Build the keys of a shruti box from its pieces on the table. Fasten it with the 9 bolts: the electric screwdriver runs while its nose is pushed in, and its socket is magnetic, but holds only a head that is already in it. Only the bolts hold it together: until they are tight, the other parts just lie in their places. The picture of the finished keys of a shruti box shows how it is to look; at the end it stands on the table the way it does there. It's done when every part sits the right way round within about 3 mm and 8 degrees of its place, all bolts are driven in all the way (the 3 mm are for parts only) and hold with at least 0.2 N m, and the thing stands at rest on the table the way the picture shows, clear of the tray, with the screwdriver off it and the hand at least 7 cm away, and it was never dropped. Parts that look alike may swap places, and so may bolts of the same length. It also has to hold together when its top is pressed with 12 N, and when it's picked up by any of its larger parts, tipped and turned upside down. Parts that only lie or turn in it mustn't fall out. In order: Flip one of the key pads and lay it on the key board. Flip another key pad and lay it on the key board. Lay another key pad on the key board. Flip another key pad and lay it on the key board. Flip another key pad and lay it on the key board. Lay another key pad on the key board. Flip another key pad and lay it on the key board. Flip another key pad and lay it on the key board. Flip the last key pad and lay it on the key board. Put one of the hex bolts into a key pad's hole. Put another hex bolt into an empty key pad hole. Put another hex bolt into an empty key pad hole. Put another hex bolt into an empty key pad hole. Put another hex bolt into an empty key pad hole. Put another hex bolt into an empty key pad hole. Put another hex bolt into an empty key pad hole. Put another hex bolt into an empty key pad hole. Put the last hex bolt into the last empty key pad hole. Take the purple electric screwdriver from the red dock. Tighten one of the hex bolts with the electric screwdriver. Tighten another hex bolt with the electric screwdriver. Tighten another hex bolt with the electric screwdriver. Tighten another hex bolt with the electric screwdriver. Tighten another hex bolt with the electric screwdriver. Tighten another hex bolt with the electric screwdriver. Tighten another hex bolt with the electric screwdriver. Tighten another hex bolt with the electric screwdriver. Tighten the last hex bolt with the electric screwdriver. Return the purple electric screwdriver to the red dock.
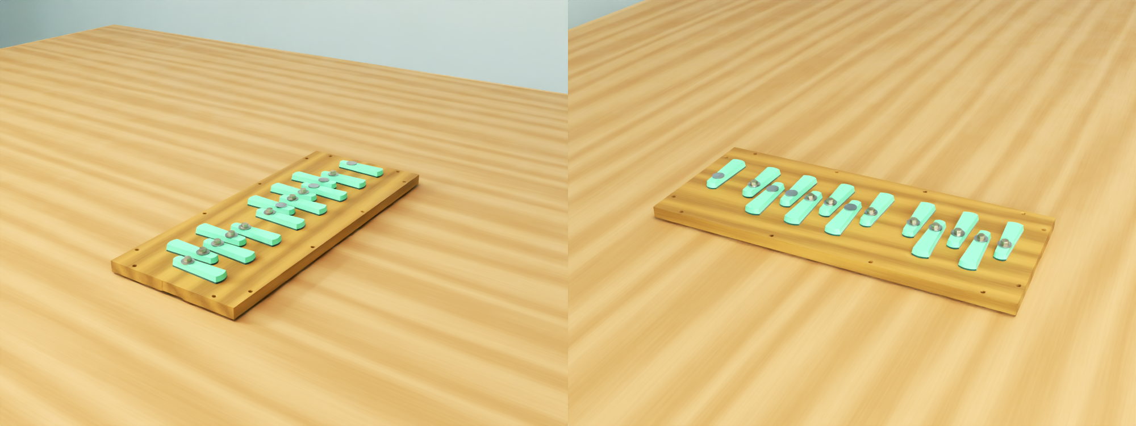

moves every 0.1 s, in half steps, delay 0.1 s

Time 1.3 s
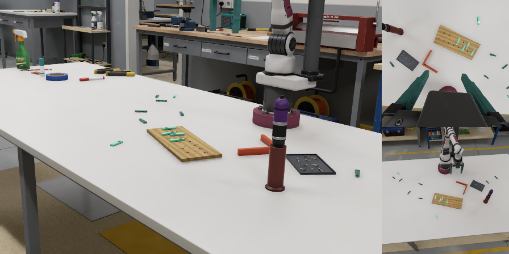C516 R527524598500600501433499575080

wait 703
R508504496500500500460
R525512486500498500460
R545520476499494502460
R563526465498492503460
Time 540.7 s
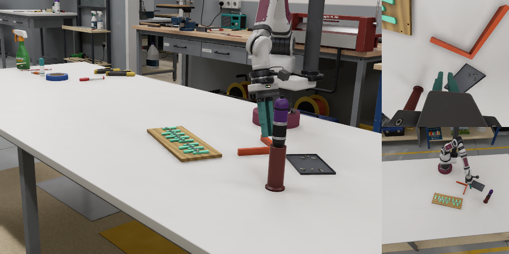C516 R561593565513597478586501552011

R581512498516518505500
R586518499518520506500
R586524502518522506500
R576534502518520503500
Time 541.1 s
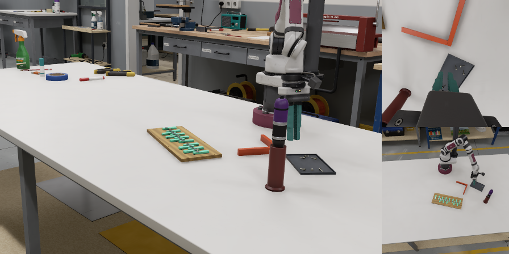C516 R579596565504599489592501540011

R560542500516514502500
R539544501510508500500
R520536500503506500500
R508520499
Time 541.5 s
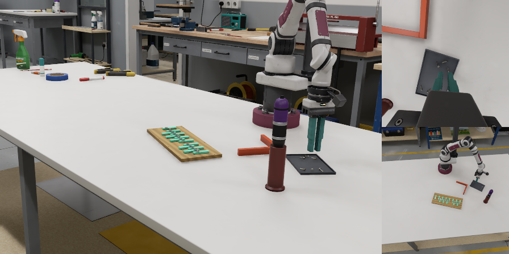C516 R592604565500600500595500530011

hold
hold
hold
hold
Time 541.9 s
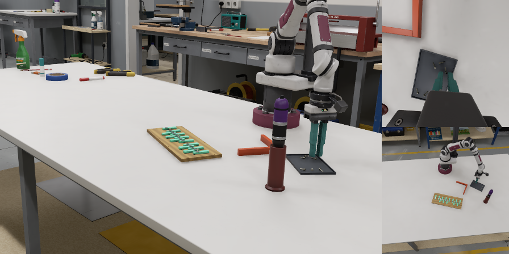C516 R594606565500600500596500529011

hold
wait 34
R500506500
R500514500500498500500
R498512499
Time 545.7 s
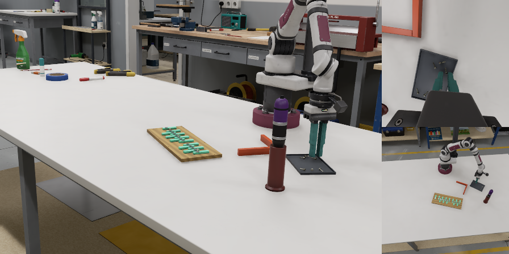C516 R593607565500600500596500529011

R496506499500498500500
R496502499
R496500499
R497500500504500501500
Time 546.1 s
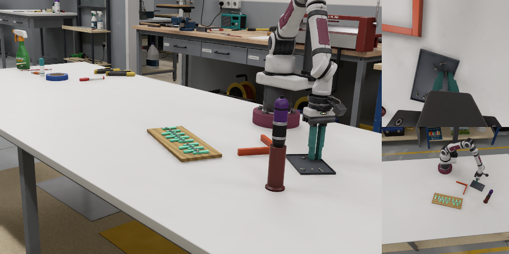C516 R593609565500600500595500530011

R500500500513500502500
R500502500516500505500
R500504500518500506500
R500502500516500505500
